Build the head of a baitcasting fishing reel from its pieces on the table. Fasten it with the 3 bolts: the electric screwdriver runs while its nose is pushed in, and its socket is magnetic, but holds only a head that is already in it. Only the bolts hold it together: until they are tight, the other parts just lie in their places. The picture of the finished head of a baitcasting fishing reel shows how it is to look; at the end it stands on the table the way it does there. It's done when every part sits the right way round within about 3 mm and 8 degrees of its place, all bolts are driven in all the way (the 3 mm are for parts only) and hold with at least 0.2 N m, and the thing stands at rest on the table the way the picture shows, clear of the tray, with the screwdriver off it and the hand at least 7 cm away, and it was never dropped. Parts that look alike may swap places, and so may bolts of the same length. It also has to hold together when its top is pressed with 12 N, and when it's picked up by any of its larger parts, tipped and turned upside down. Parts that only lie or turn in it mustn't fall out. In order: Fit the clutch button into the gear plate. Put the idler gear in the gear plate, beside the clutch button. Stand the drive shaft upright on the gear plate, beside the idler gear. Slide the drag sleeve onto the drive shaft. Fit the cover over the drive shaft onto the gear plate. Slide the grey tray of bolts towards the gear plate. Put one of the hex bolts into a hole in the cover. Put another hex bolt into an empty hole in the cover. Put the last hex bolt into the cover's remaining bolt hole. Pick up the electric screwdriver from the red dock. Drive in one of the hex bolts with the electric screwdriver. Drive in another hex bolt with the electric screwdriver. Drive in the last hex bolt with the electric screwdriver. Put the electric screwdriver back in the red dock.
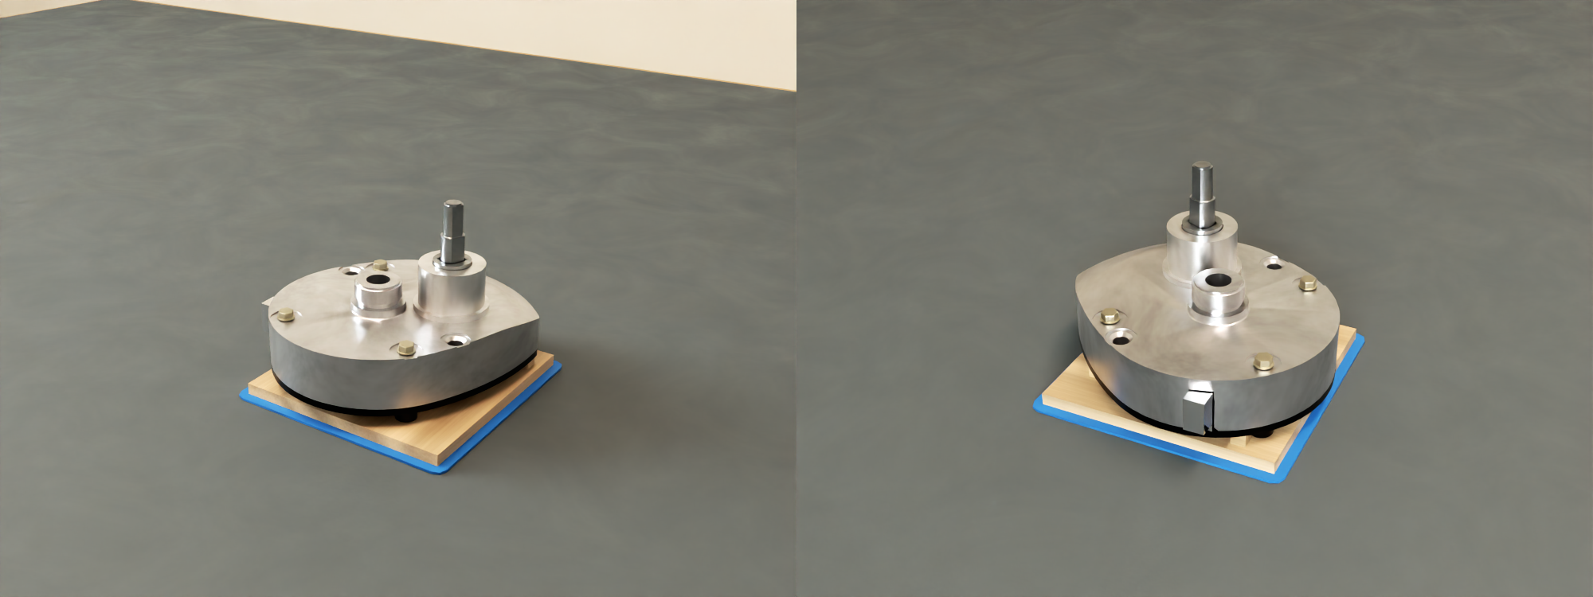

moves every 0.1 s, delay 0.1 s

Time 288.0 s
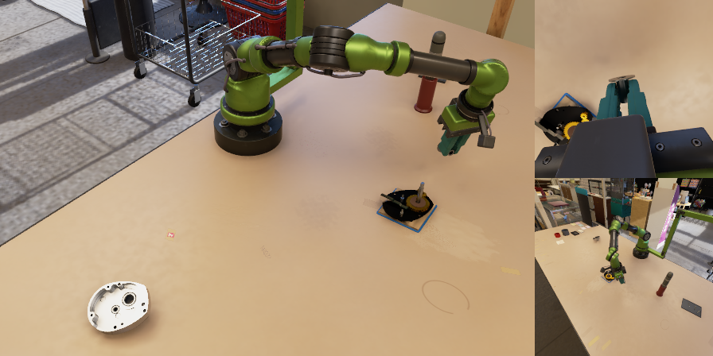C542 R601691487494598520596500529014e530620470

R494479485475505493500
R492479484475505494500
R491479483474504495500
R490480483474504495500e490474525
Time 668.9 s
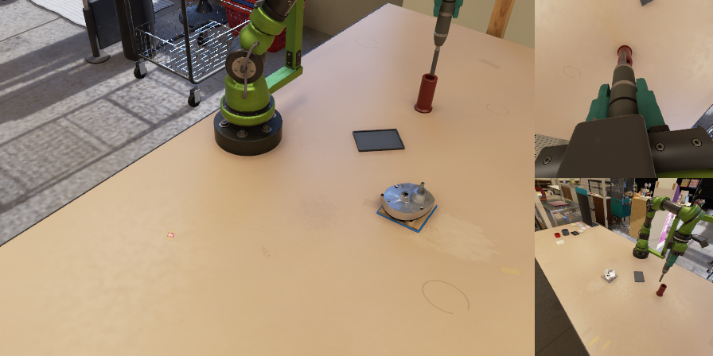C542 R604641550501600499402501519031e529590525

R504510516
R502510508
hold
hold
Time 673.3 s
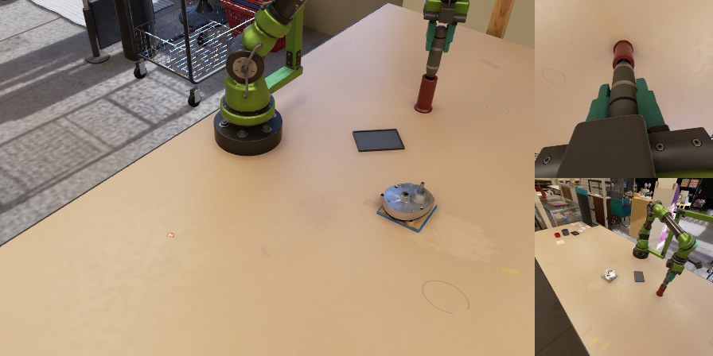C542 R606668557500600500402500519031e536594527

R500505500
R500503500
R500502500
R500502500
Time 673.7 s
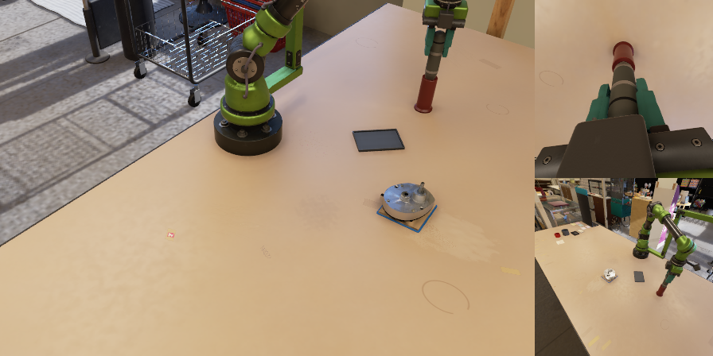C542 R606670557500600500402500519031e537594526

R500501500
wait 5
R500502500500500500525
hold
hold
hold
hold
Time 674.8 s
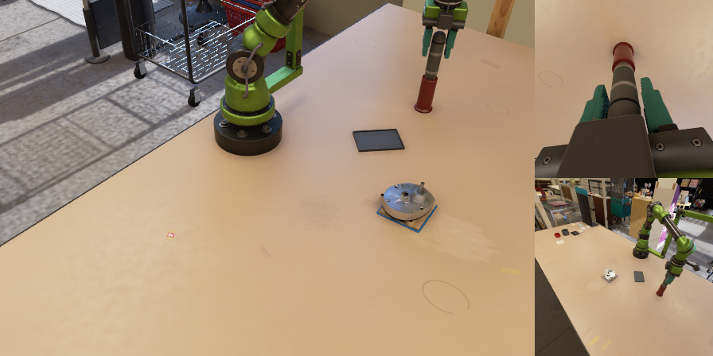C542 R606671557500600500402500519050e537595526

hold
R500499500
R500494500
R500486500
R500480500
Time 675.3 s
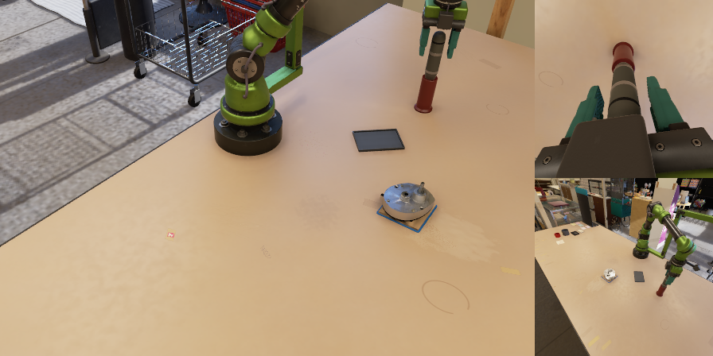C542 R606670557500600500402500519056e536594526

R500476500
R500475499
R500477499
R500481500
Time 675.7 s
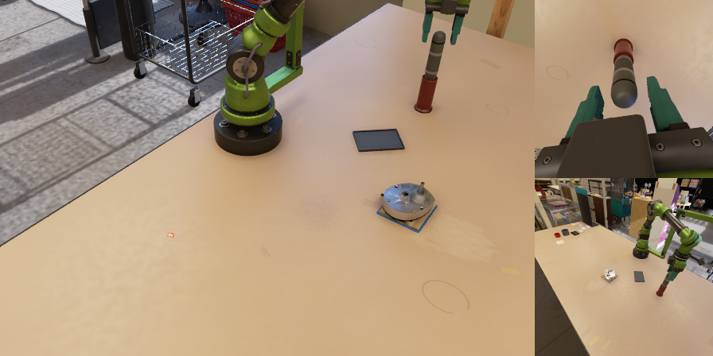C542 R606660557500600500402500519056e534593527

R500485500
R500492500
hold
R500500500
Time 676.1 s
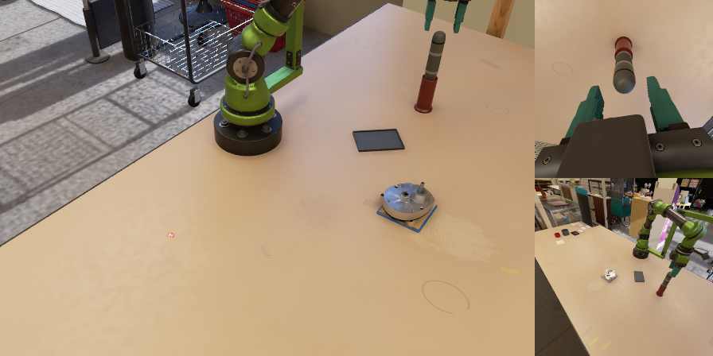C542 R606653557500600500402500519056e534592528

hold
hold
hold
hold
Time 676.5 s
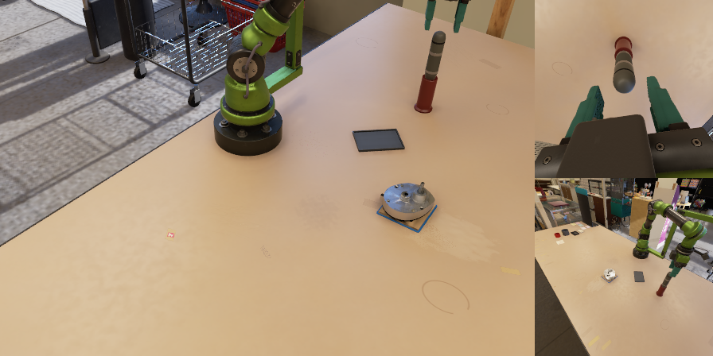C542 R606653557500600500402500519056e534592528

hold
hold
hold
hold
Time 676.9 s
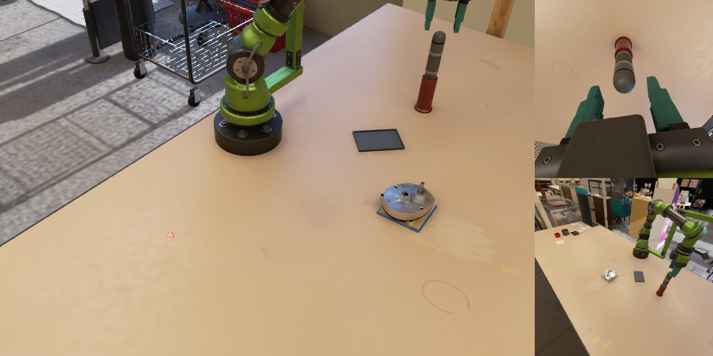C542 R606653557500600500402500519056e534592528

done
